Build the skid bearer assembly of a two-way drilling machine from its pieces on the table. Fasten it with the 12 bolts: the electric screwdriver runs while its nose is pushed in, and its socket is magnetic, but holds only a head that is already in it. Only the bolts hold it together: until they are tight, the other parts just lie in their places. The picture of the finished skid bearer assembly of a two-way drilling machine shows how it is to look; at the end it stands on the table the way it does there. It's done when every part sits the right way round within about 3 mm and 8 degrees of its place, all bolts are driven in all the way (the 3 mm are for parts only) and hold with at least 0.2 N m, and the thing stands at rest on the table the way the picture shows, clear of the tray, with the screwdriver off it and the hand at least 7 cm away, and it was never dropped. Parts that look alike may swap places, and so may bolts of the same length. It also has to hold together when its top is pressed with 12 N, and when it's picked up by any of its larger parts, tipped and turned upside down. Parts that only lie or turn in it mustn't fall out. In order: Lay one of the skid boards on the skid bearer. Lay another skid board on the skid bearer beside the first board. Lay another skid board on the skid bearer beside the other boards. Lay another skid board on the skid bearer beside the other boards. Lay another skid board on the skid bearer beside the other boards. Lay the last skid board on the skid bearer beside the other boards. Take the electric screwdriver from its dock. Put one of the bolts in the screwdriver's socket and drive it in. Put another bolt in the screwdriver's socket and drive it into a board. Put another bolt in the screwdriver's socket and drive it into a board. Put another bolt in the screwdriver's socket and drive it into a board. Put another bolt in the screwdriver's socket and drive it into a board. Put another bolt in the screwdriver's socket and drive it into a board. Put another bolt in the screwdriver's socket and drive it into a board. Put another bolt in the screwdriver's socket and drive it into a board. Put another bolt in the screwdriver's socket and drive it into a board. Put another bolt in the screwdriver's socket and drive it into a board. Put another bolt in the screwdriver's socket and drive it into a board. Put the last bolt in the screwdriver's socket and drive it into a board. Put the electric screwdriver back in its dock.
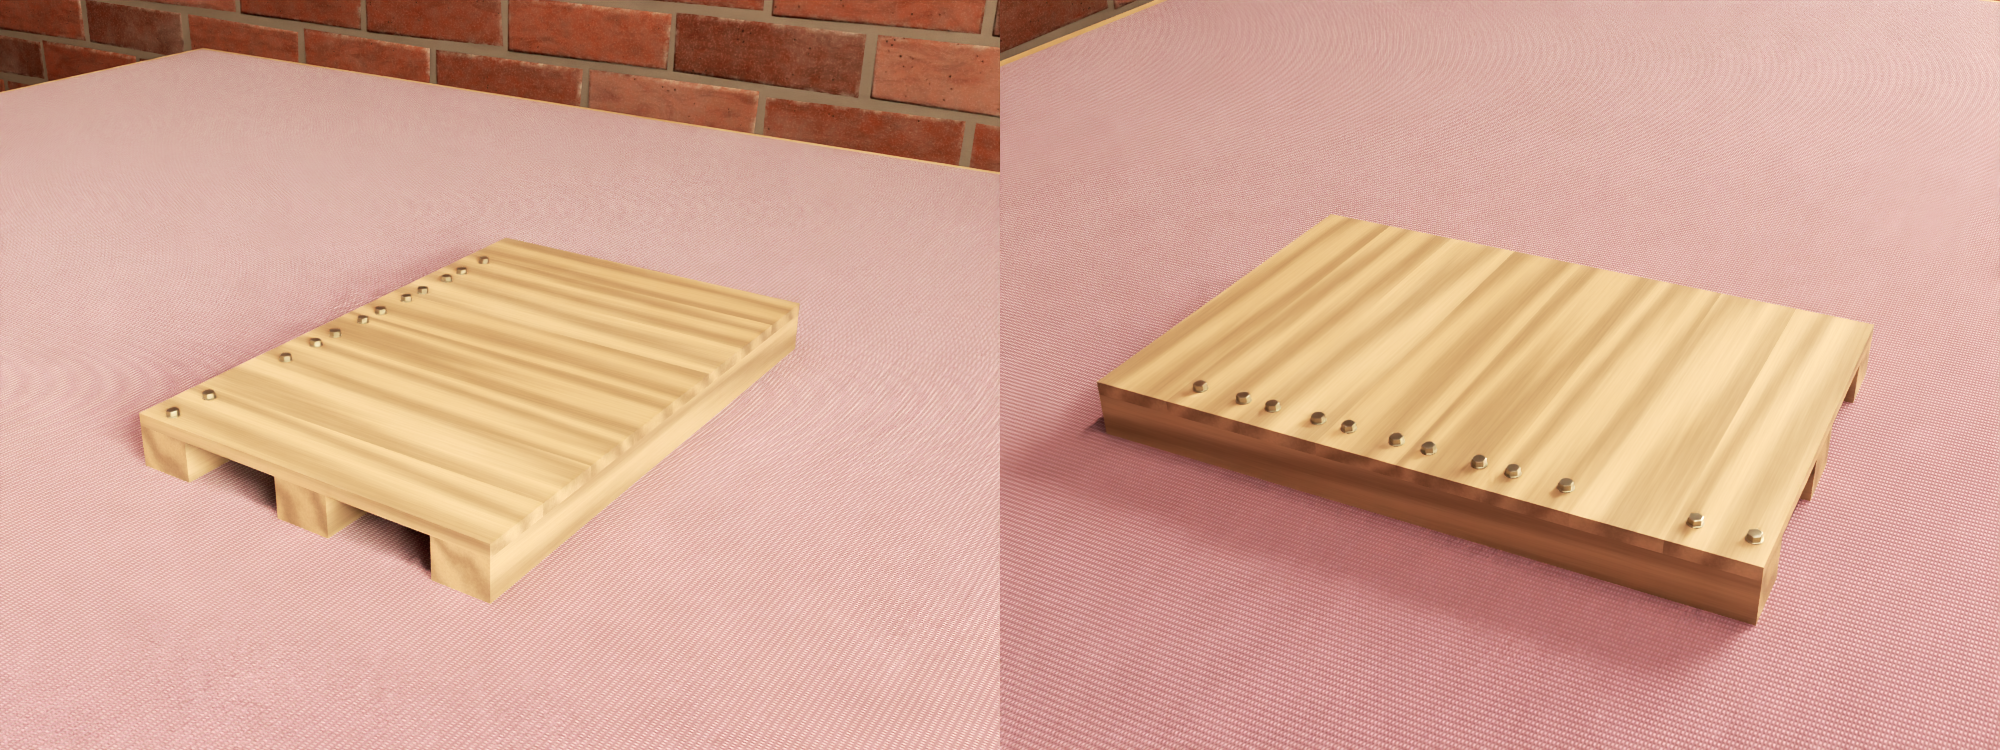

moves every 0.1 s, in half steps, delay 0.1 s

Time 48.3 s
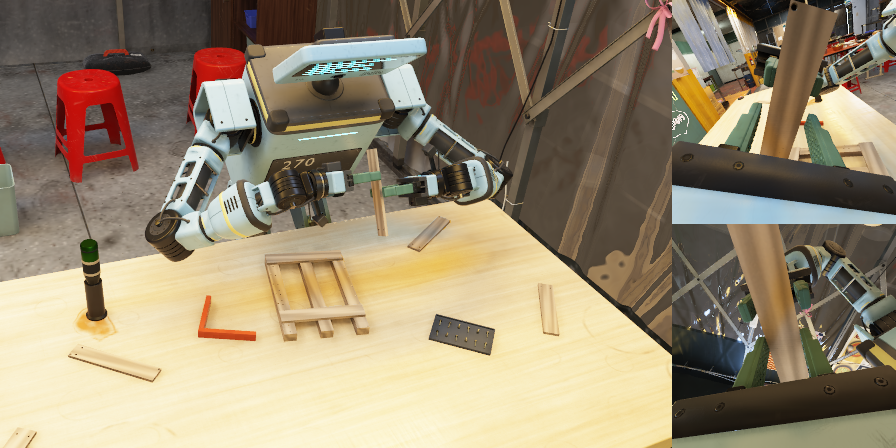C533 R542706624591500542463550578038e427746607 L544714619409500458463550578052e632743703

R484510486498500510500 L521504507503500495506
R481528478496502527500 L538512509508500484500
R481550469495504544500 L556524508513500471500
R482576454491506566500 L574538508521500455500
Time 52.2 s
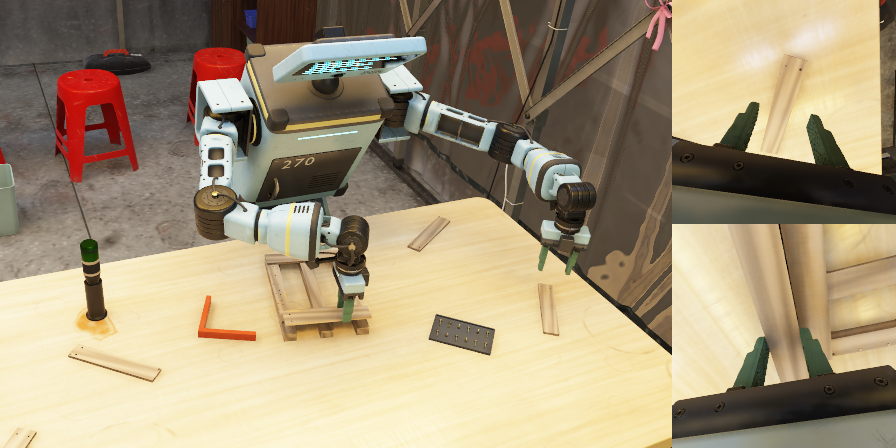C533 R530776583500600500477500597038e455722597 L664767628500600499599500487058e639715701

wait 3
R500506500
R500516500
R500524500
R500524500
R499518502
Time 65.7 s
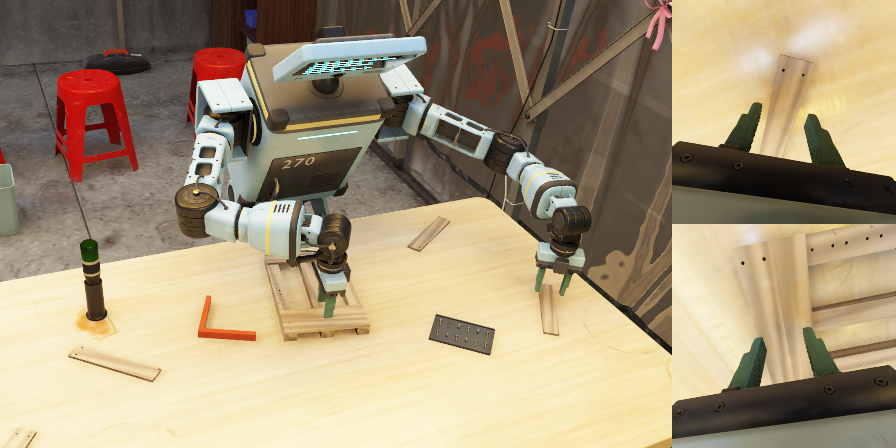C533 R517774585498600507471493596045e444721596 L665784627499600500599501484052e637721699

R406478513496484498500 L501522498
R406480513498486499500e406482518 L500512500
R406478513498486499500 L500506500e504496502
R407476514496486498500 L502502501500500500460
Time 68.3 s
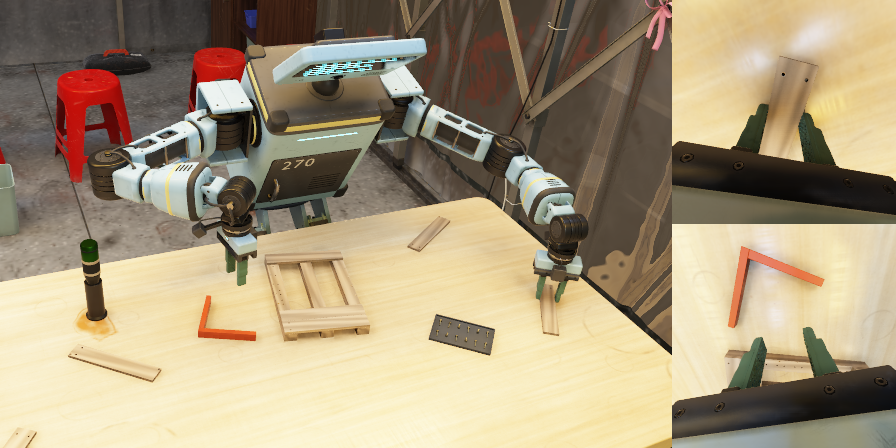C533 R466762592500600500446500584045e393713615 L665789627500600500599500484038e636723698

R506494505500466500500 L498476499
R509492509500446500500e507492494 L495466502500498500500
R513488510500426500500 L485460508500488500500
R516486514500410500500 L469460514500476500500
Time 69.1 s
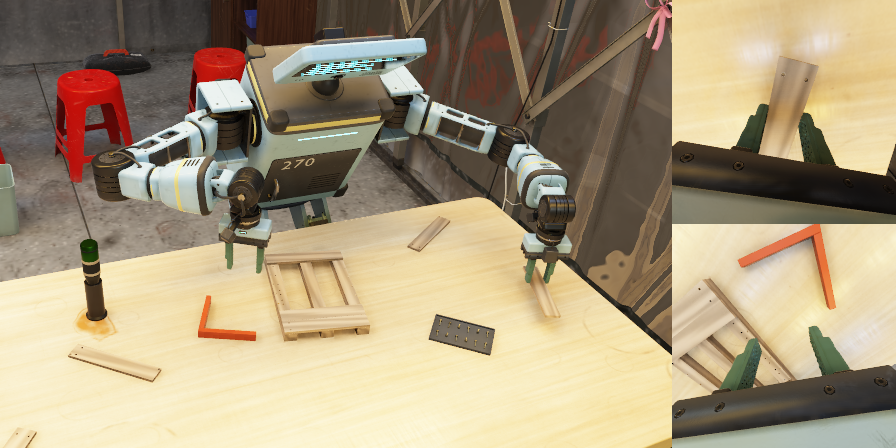C533 R471758596500600500400500504058e396712612 L654777631500600499599500511038e641719707

R518484513500400500500 L406496531500430500500
R518486513500400500500 L405494533500430500500e505498527
R516486512500408500500 L401494533501430503500
R515488511500418500500 L399498532501430503500
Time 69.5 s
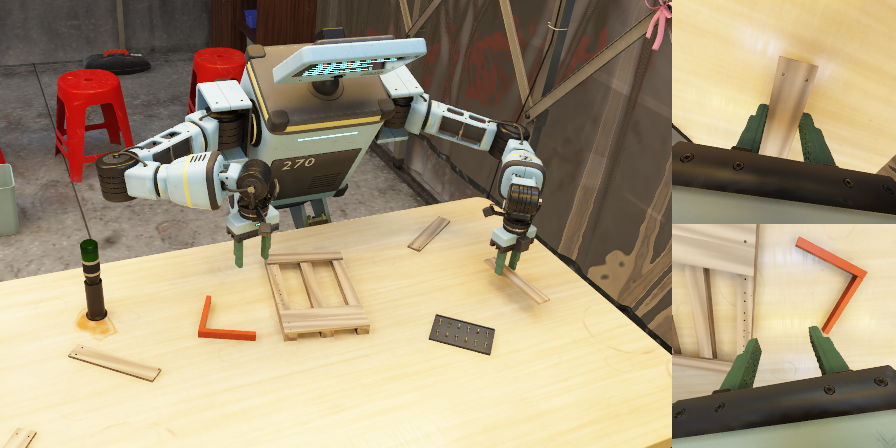C533 R475754599500600500424500435058e400711610 L634776638501600499581500559038e642720715

R511492510500436500500 L399502532501430503500
R506492505500456500500 L401500533499430502500
R503496503500474500500 L402498531500430500500e498506490
L402498530502430501500
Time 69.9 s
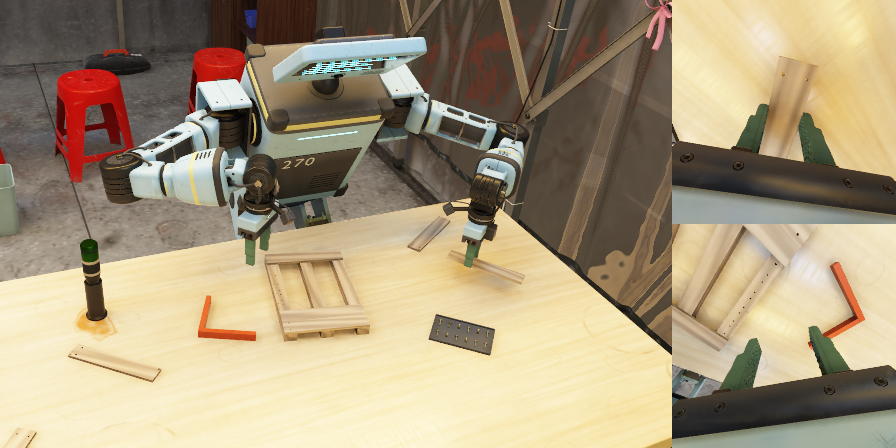C533 R478752601500600500465500406058e402710608 L612775645500600500540500592038e642722716

R500500500 L408498528501434503500
L419498526499442502500
L434498522500454500500
L456500515502470501500
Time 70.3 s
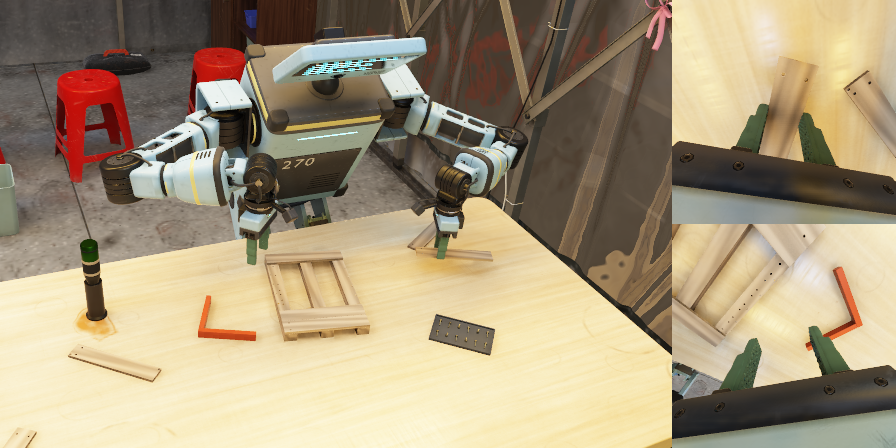C533 R478752601500600500469500405058e402711608 L592775651500600500493500600038e641724712

L476500509502482501500
L490500502
hold
hold
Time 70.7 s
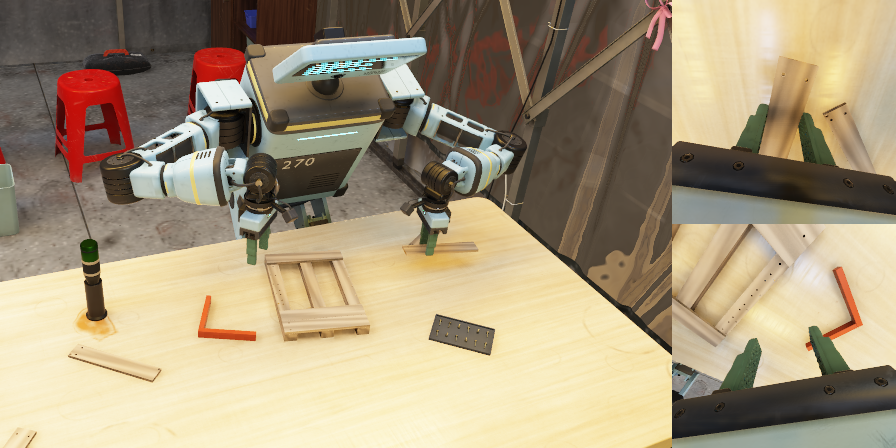C533 R478752601500600500469500405058e402711608 L586775654500600501477499597038e640726708

hold
hold
B500498500
B501494500
B502490500
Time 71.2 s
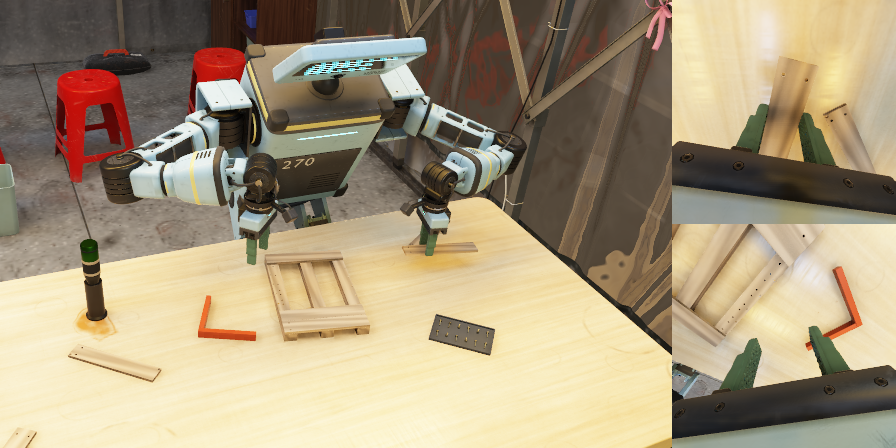C533 R478752601500600500469500405058e402711608 L586775653500600500478499597038e639726708

B502486500
B503483500
B504481500
L500500500 B504478500
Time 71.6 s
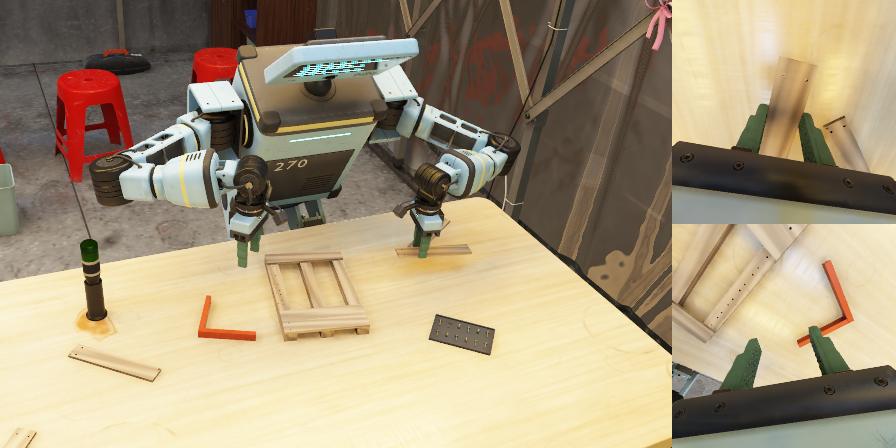C533 R471752596500600500468500405058e396711603 L579775649500600500478500597038e633726704

B504475500
B505472499
B505470499
B506467500
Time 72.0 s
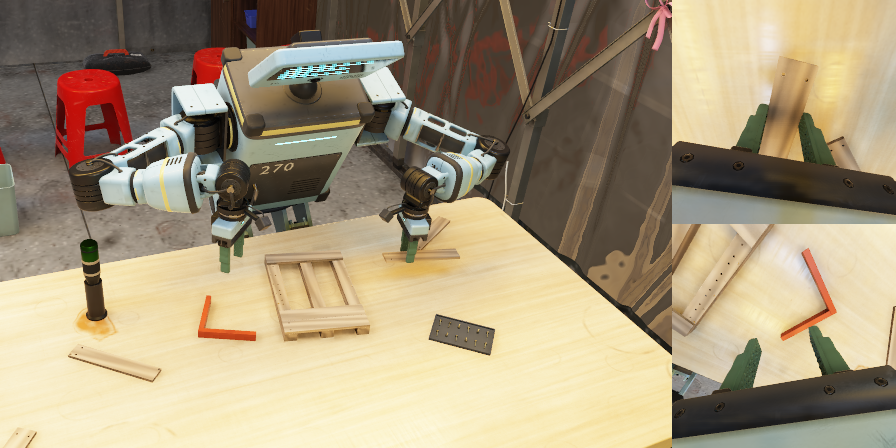C533 R462752590500600500468500405058e388711599 L571775643500600500478500597038e626726699

B506465500
B506464500
B506463500
B507462500
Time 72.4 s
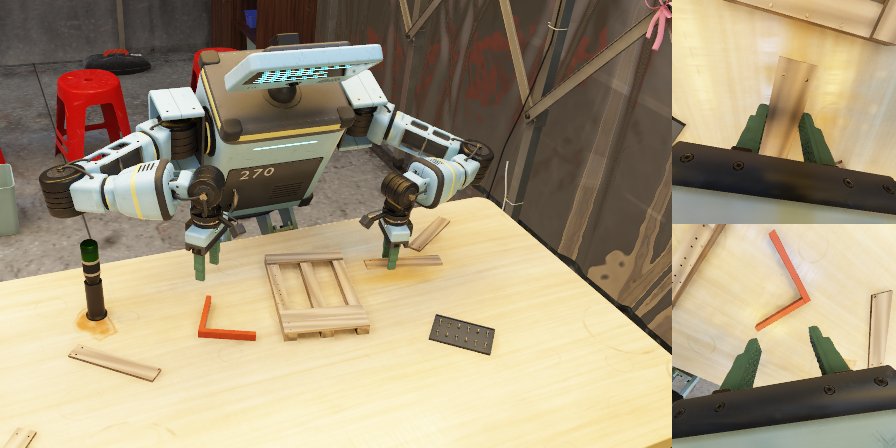C533 R448752580500600500468500405058e372711588 L556775633500600501478499597038e610726688

B507462499
B507462499
B507462500
B507461500
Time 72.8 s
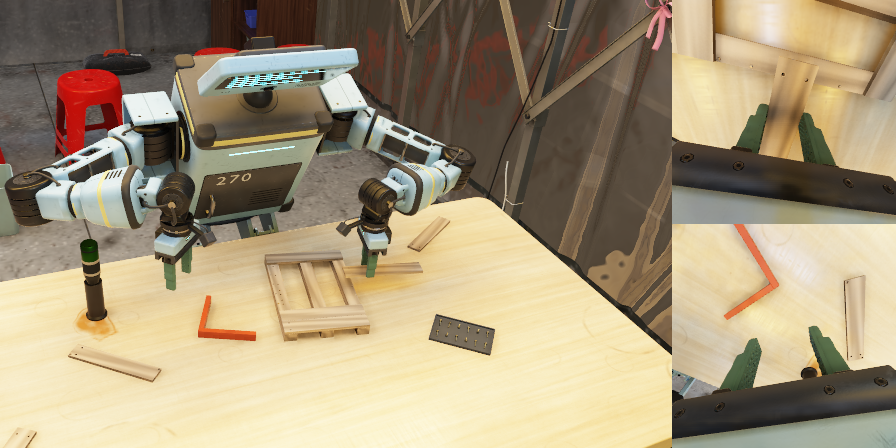C533 R435752572500600500468500405058e362711581 L544775624500600501478499598038e599726680

B506462500
B506463500
B506465500
B506466499
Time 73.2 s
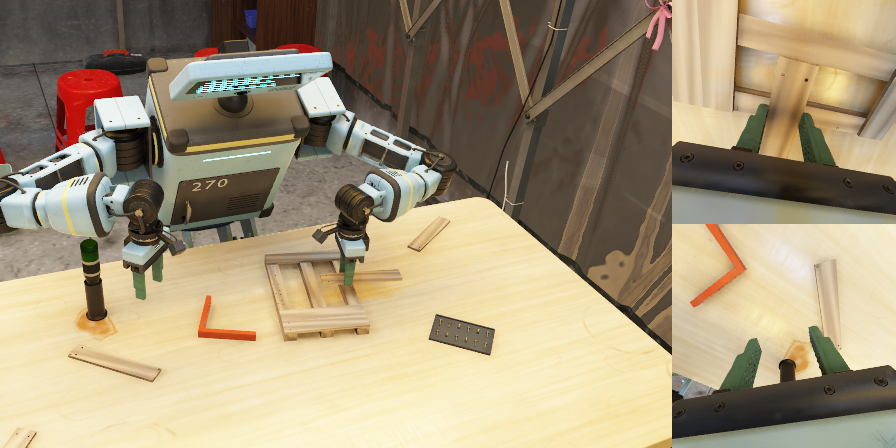C533 R420752561500600500468500405058e345711569 L528775614500600501478499598038e582726668

B506468499
B506471500
B505473500
B504475500
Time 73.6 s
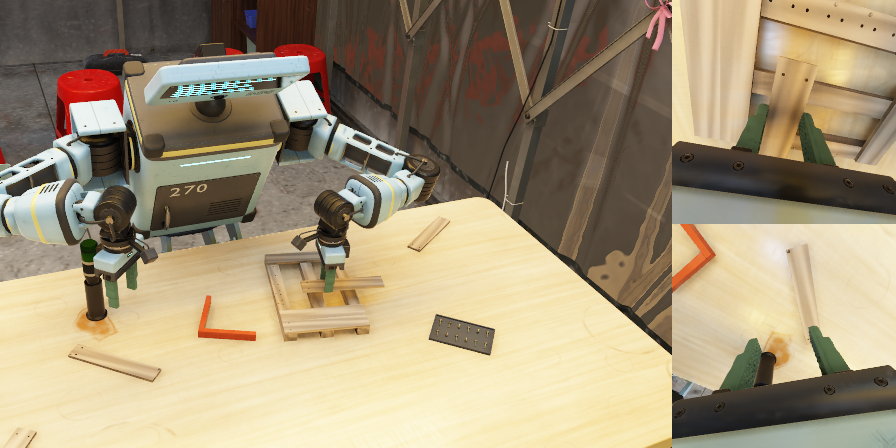C533 R410752554500600500468500405058e336711563 L519775606500600501478499598038e574726662

B504478500
B503481500
B502485500
B502488500
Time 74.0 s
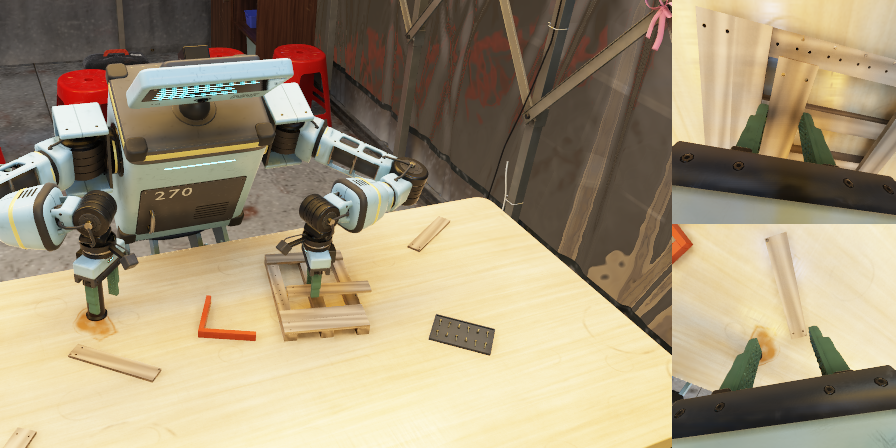C533 R402752548500600500468500405058e326711556 L510775601500600501478499598038e564726656

B502491500
B501495500
hold
hold
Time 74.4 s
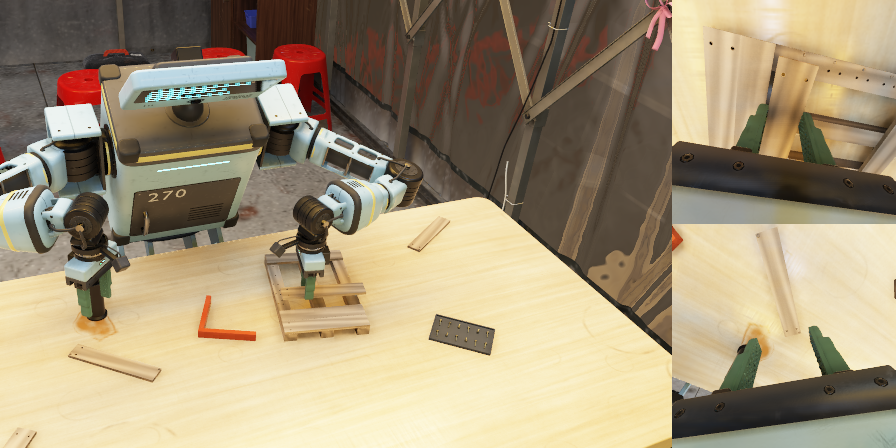C533 R400752547500600500468500405058e324711555 L508775599500600501478499598038e562726654

hold
hold
hold
hold
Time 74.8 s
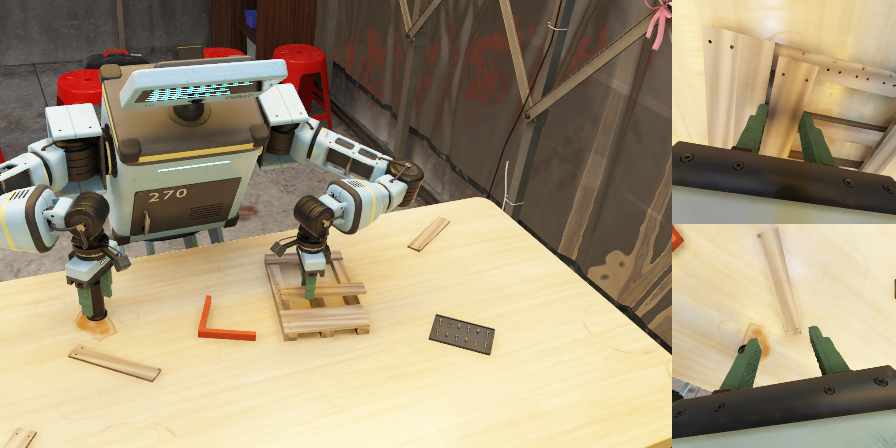C533 R400752547500600500468500405058e324711555 L508775599500600501478499598038e562726654

hold
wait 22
L497508497
L494516495
L492526494
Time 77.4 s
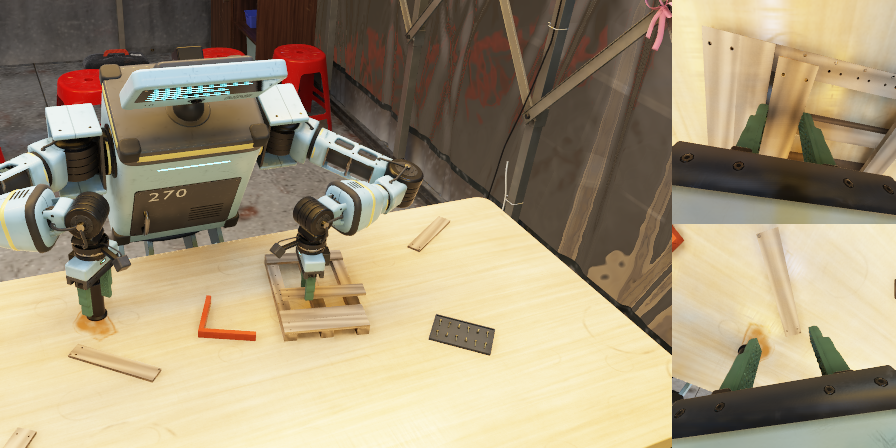C533 R400752547500600500468500405058e324711555 L508777599500600501478499598038e562727653

L490530493500498500500
L494526495
L497516497
L499508497498500499500
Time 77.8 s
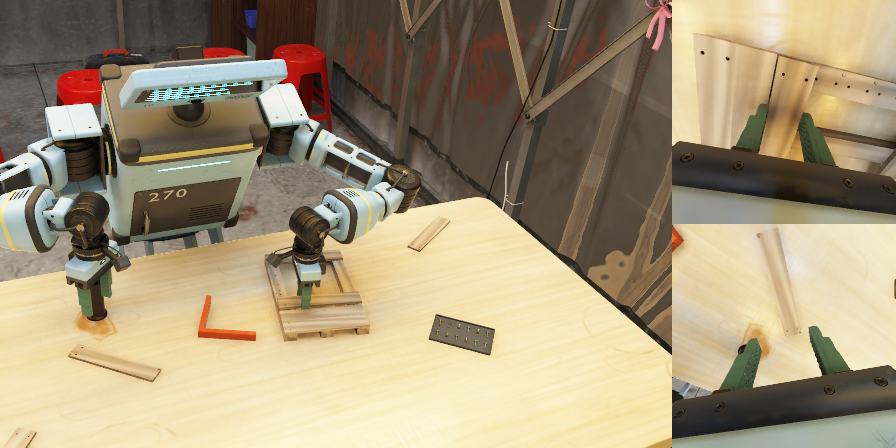C533 R400752547500600500468500405058e324711555 L506782598500600501477499597038e561729652

L499504497496500498500
L500502500492500498500
L500502500489502499500
L500502500490500498500
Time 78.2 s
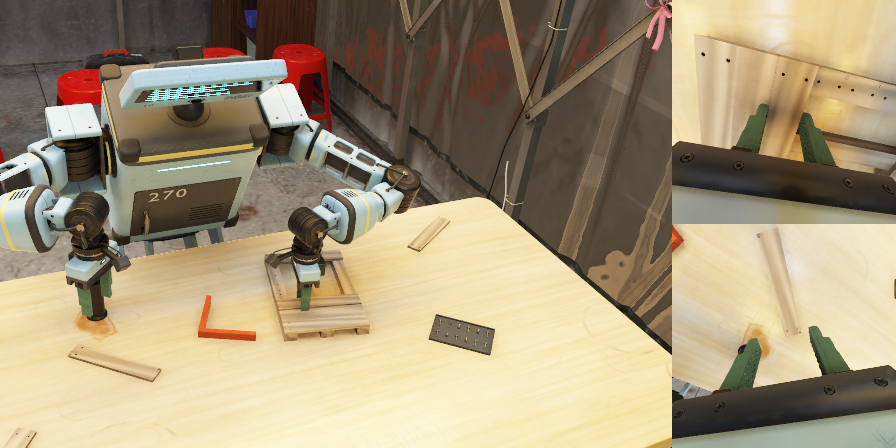C533 R400752547500600500468500405058e324711555 L506783597501600495477505597038e561730654

L500500500492500498500
L500500500
L500500500498500499500
hold
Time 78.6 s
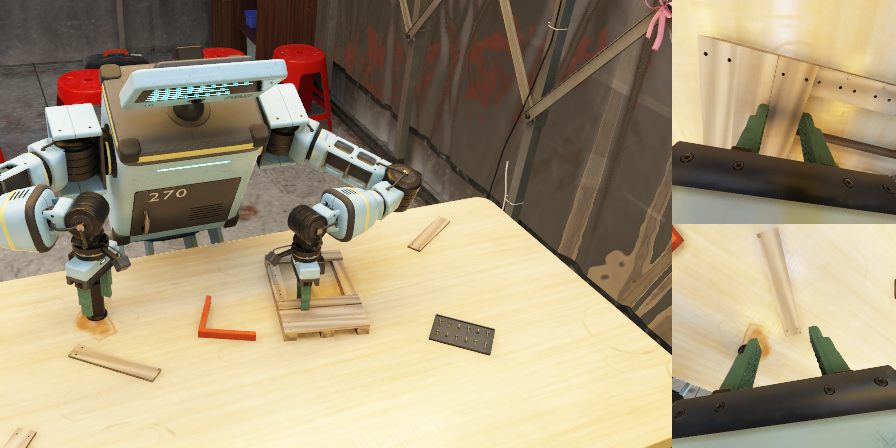C533 R400752547500600500468500405058e324711555 L506783597502600491477509597038e561730655

hold
hold
L500500500500500500514
L500500500500500500507
hold
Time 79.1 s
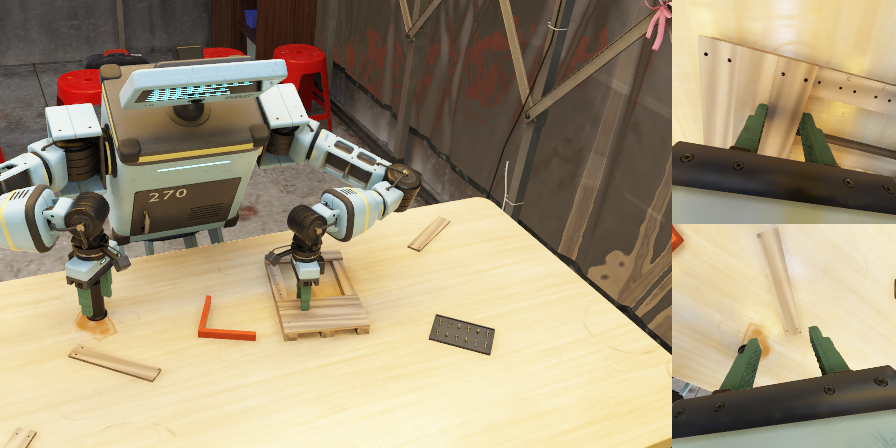C533 R400752547500600500468500405058e324711555 L506783597502600491477509597051e561730655

hold
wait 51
R498506499 L500494500
R496516498 L501484498499500502513
R496530500500498500500 L496468494495502511500
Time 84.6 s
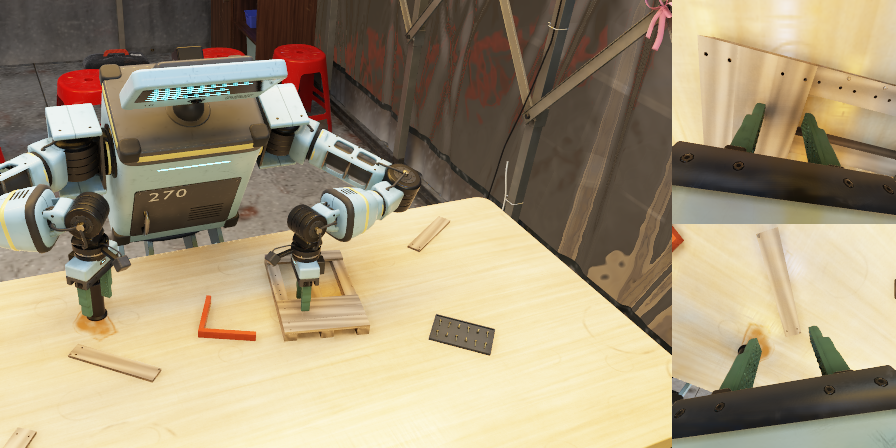C533 R400753547500600500468500405058e324711555 L506782597502600491477509597047e562730655

R496542498 L488450488487506523500
R495548497500498500500 L476432485479510541500
R493548497 L467416481471512557500e520472575
R494540499500498500500 L459406475465514572500
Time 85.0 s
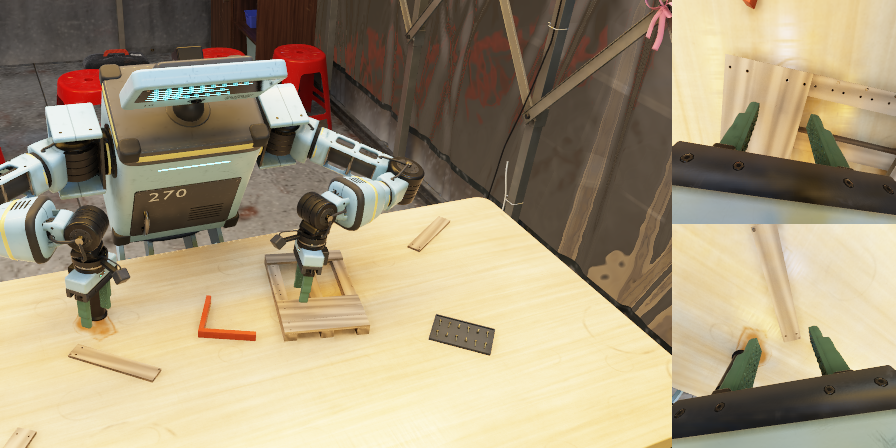C533 R399761547500600500469500405058e323714556 L503772595484597483479514597058e564727661

R496528498 L456398471459516580500
R498514499 L462402472459514576500
R500504500 L473410472461512566500
L483432479470508550500
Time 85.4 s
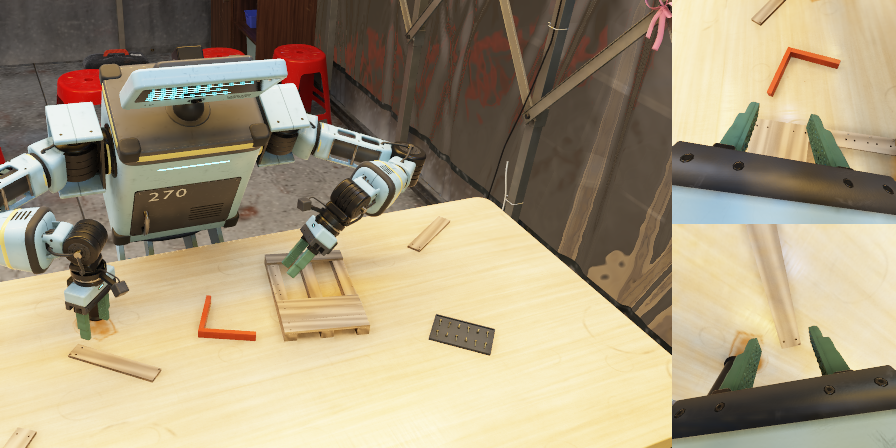C533 R398767546500600500470500405058e322716557 L495751590435567464478529593058e566724677

L491454487480504535500
L494476493489502519500
hold
hold
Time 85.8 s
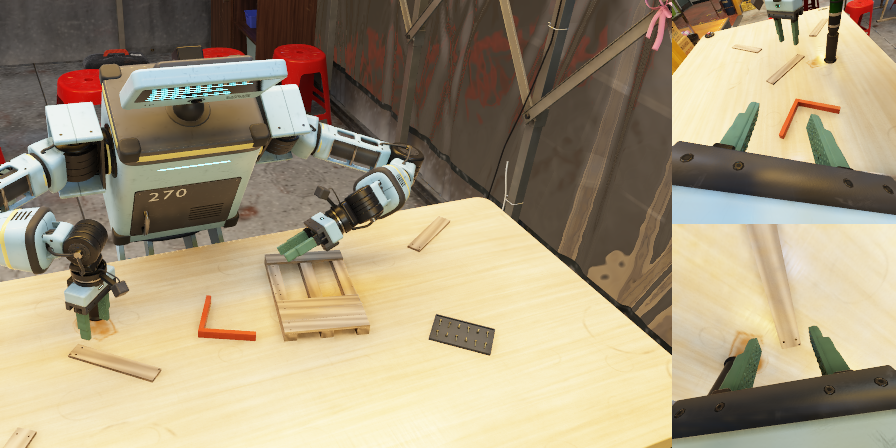C533 R398767546500600500470500405058e322716557 L492740587419540458473538588058e565727681

hold
hold
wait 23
R501502498500500500494
R505510498 L504498502
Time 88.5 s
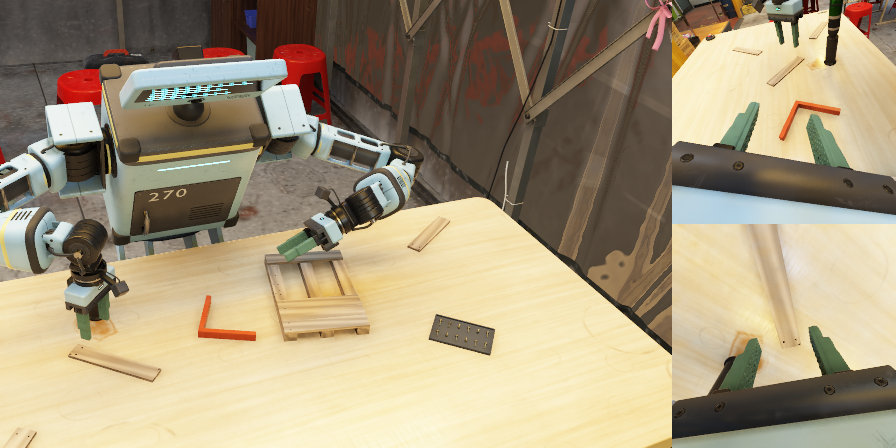C533 R398767546500600500470500405058e322716557 L492740587419540458472538588058e565727681

R514520498 L509492504
R521538497 L509478504497502505500
R529554494 L504464500493502510500
R530562492 L494446493489504515500
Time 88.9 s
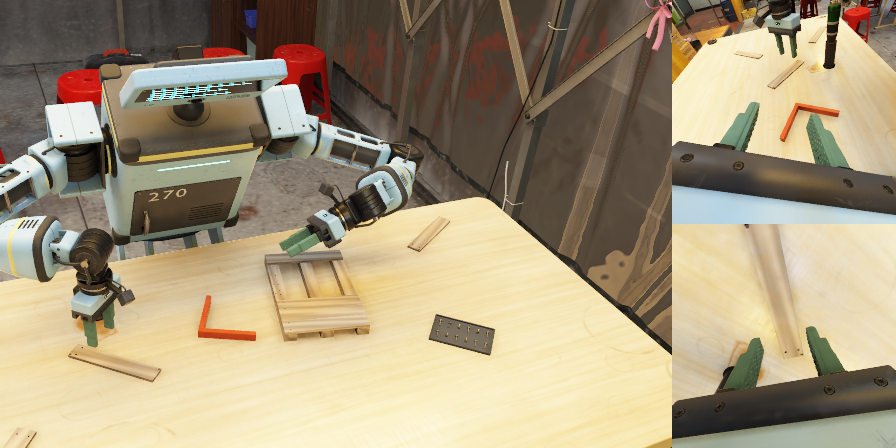C533 R402775545500600500470500405052e326720555 L494735587417536457472539588058e565727682

R526564492 L484428486485504519500e499502482
R519556493 L472416479481504522500
R511542496 L467412472478504525500
R505526498 L466418473479504526500
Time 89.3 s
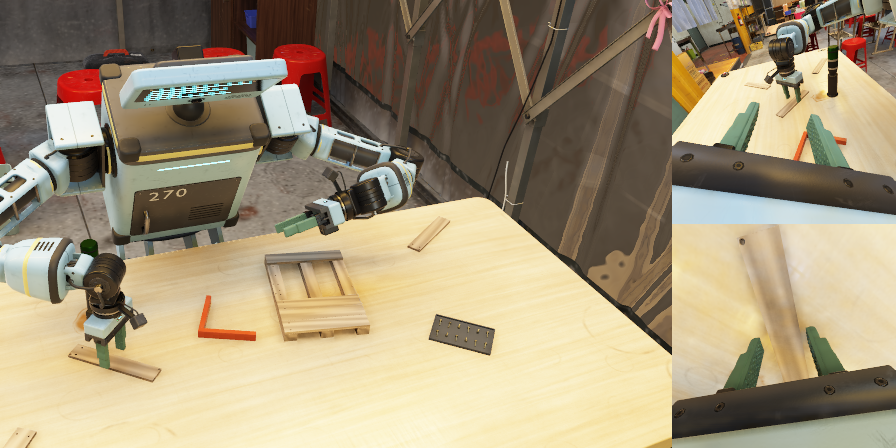C533 R407787544500600500470500405052e330726554 L489718583411516457468546583058e565729676

R501514498 L473430477481504522500
L479450484486502516500
L485468489493502510500
R500500500 L494482495496500505500
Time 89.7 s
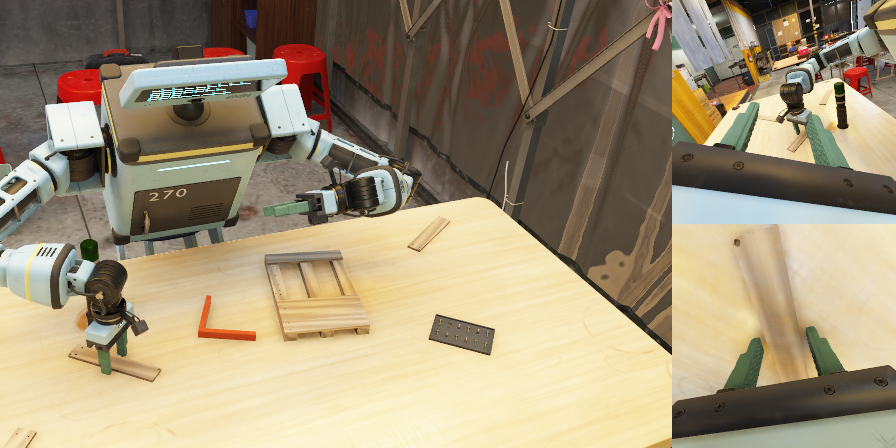C533 R407789544500600500470500405052e331727554 L484706579409501458464549579058e563733668

hold
hold
R499500502500500500460
R500500500500500500460
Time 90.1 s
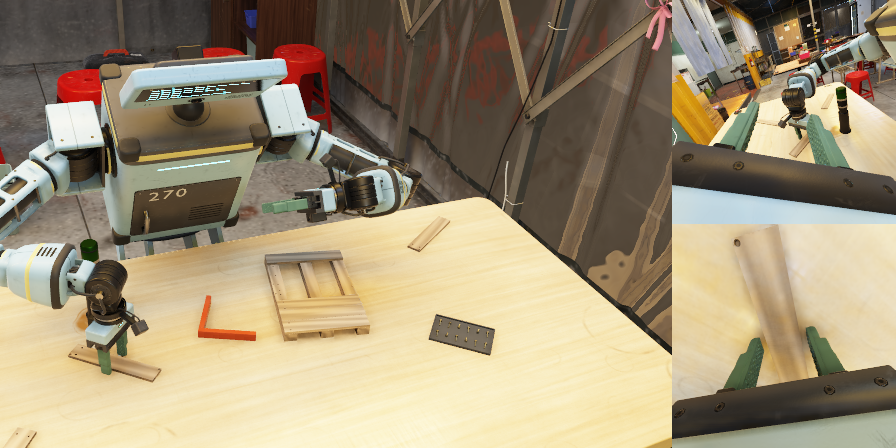C533 R407789544500600500470500405045e331727554 L484706579409500457463550578058e563734668

R500500500500500500460e499492497
R500500500500500500490
R500500500500500500490
R500500500500500500490 L498500499
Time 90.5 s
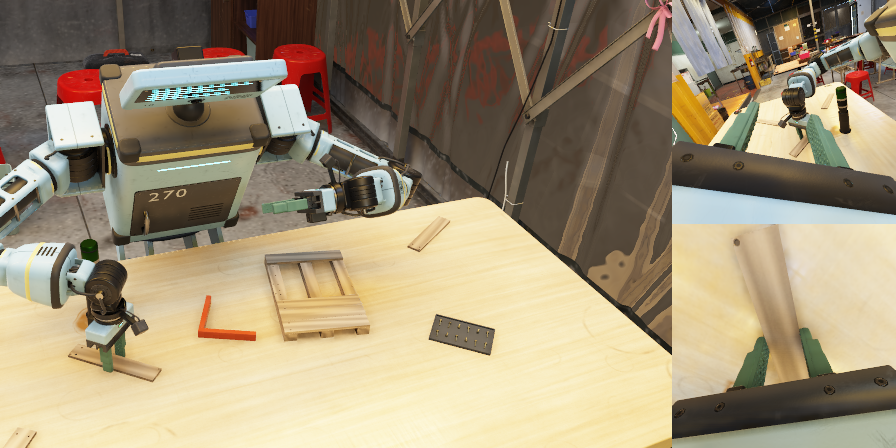C533 R407789544500600500470500405038e331726553 L484706579409500457463550578058e563734668

hold
hold
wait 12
R500494500
R500486500
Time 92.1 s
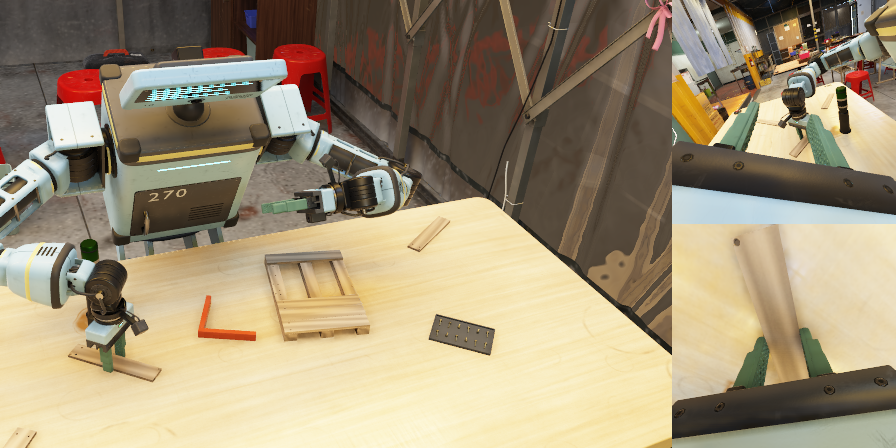C533 R407789544500600500470500405038e331726553 L483706579409500457463550578058e563734667

R503472499
R504458500501502498500
R514444504504512491500
R526436510510524483500
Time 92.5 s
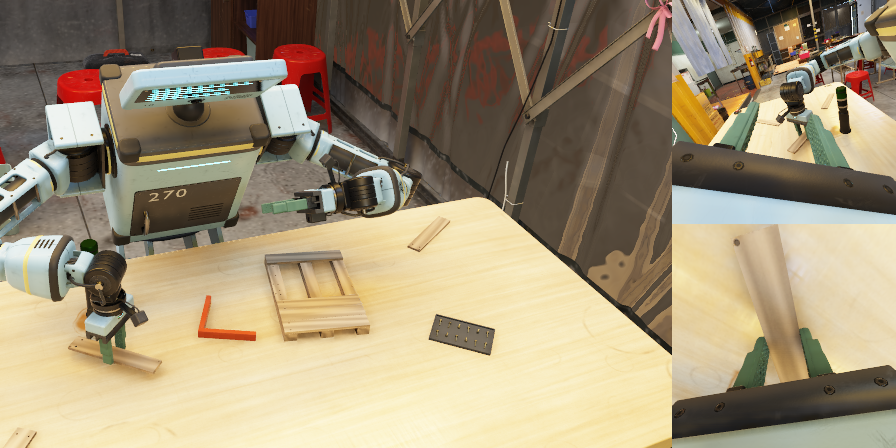C533 R408780544503600501467502406038e330723553 L483706579409500457463550578058e563734667

R543432516521538474500
R558432522528550467500
R572432526537558462500
R581430530543560460500e495498502
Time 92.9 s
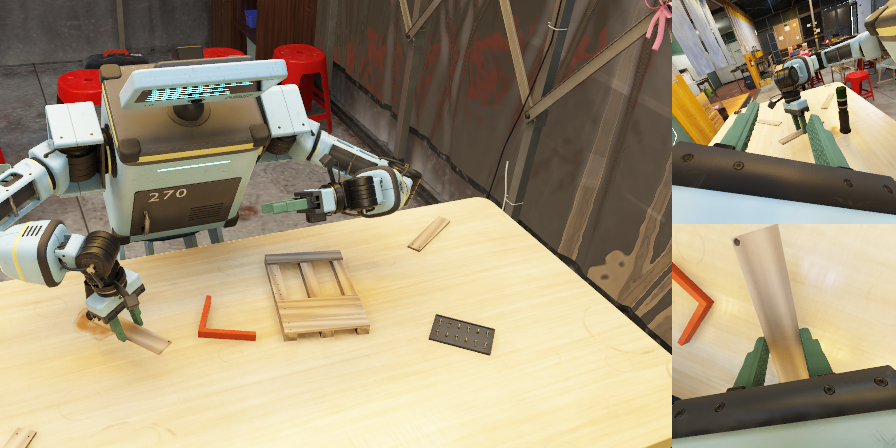C533 R418767548524596513443525422038e329721553 L483706579409500457463550578058e563734667

R581428530551560462500
R579424530556558464500
R576422531562554467500
R574420530565548468500
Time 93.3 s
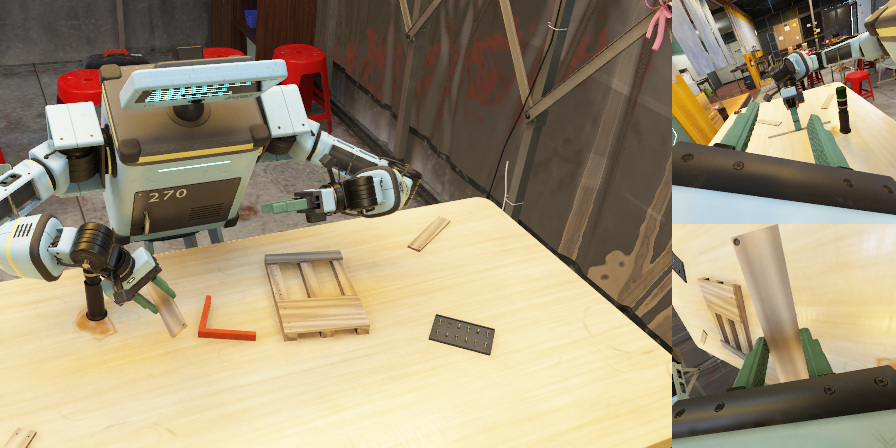C533 R437749555561573530431568477038e329722553 L483706579409500458463550578058e563734667

R574418530571542471500e512516497
R575418528576536473500
R576418526578530474500
R574420525580526475500
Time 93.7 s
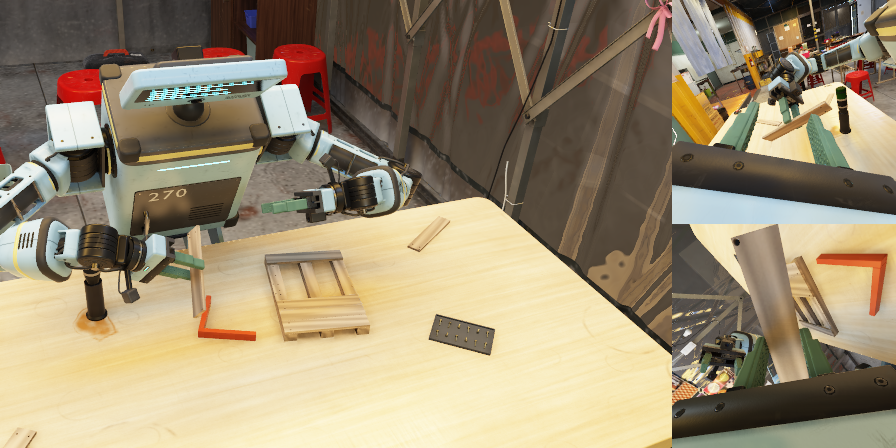C533 R454731562583538541447576537038e334727552 L483706579409500457463550578058e563734667

R565426521574518479500
R554436516566512482500
R541452512549508485500
R527468508531504490500
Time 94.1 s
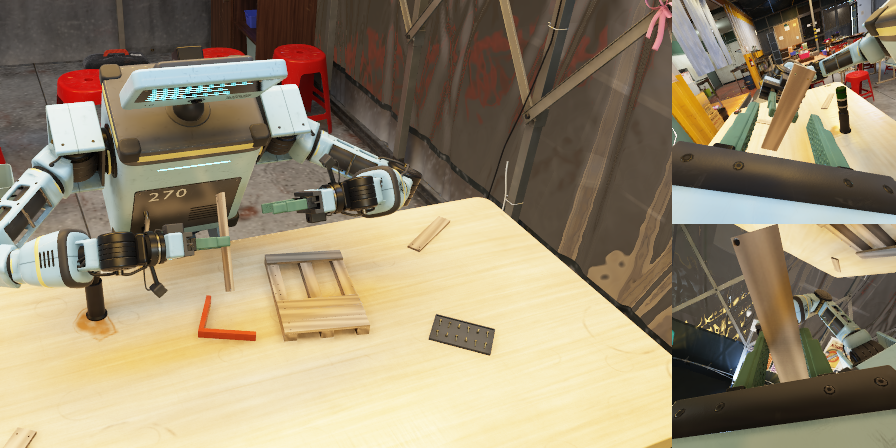C533 R465718565590508543461557572038e340733551 L483706579409500457463550578058e563734667

R513484506518502495500e510506498
hold
R500500500
R500500500
